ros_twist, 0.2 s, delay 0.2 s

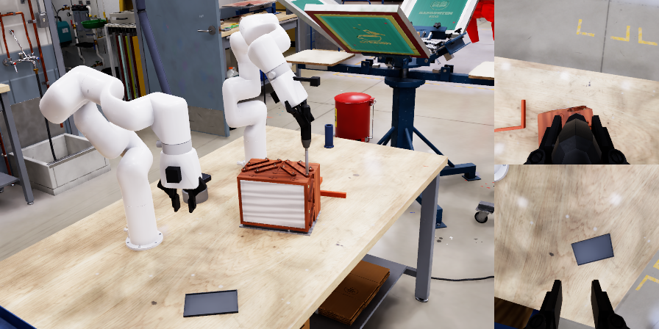R 400 -451 290, 0 0 -100, 92 40 0, 34. L 493 20 398, 50 8 -86, 16 -99 0, 34. Camera 1299 -1315 907, -57 73 -39, 80 59 -7

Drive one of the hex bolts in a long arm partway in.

right_twist: {linear: {x: 0.000, y: 0.000, z: 0.000}, angular: {x: 0.00, y: 0.00, z: 0.00}}
right_gripper: {position: 0.034}
left_twist: {linear: {x: -0.002, y: 0.001, z: -0.013}, angular: {x: 0.00, y: 0.00, z: 0.00}}
left_gripper: {position: 0.000}
